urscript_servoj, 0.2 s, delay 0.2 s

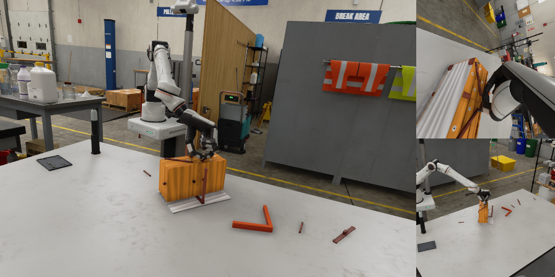R joints -51 41 77 -111 -55 61, 431 672 157, 32 39 -87, -77 64 0, 0, tips 24 56 154, 26 77 157, 9 62 101, -14 57 90, -30 57 81. Torso joints 478. Base. Camera 1132 1136 503, -80 -52 -30, -56 82 10
servoj([-0.8919, 0.7126, 1.3385, -1.9309, -0.9614, 1.0731])
rq_move(255)
set_thumb([0.024, 0.056, 0.154])
set_index([0.026, 0.077, 0.157])
set_middle([0.009, 0.062, 0.101])
set_ring([-0.014, 0.057, 0.090])
set_little([-0.030, 0.057, 0.081])
set_torso([0.478])
set_base([0.000, 0.000, 0.0000])

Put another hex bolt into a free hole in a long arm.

servoj([-0.8926, 0.6627, 1.4474, -1.8317, -0.8623, 0.8586])
set_thumb([0.024, 0.057, 0.154])
set_index([0.026, 0.077, 0.156])
set_ring([-0.014, 0.057, 0.091])
